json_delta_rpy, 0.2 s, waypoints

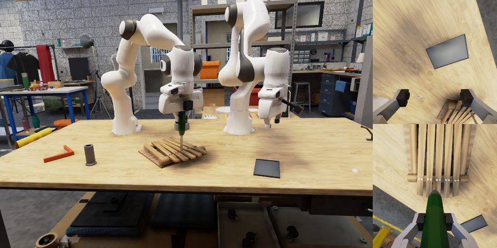R 513 72 203, -7 -7 -100, -66 75 0, 29. L 520 439 180, -1 0 -100, 82 -57 0, 80. Camera 1460 198 436, -96 -11 -26, -10 99 -4

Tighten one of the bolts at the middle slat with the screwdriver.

{"right": {"position": {"x": 1.6, "y": 9.8, "z": -0.4}, "rotation": {"roll": -1.6, "pitch": 1.8, "yaw": -1.2}, "grip": 0.00}, "left": {"position": {"x": 0.0, "y": 0.2, "z": 0.0}}}
